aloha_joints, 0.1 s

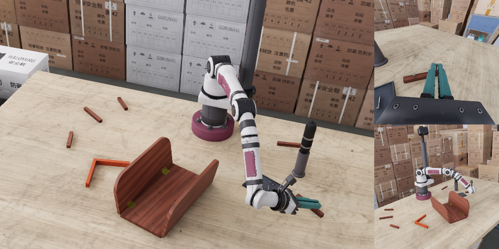R joints -26 82 53 43 96 16, 345 422 41, -50 80 -34, 85 53 0, 6. Camera 1606 226 1195, -79 -16 -59, -25 97 7
[-0.456, 1.431, 0.933, 0.748, 1.668, 0.286, 0.07]

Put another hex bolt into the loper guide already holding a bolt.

[-0.457, 1.441, 0.922, 0.750, 1.665, 0.288, 0.00]
